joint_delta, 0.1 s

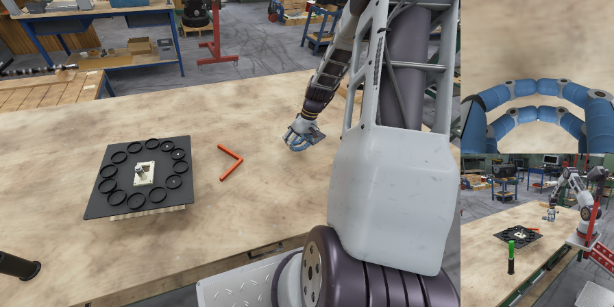R joints 29 48 102 7 40 -125, 752 -238 30, -10 15 -98, 2 99 15, 0, tips 19 -7 130, 18 6 130, -18 6 131, -18 -7 131. Torso joints 405. Base. Head -16 48. Camera 290 168 614, 64 -18 -74, -27 -96 0

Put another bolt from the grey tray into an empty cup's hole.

R484503509498517356500t500502499i500497499m500496498r500504498
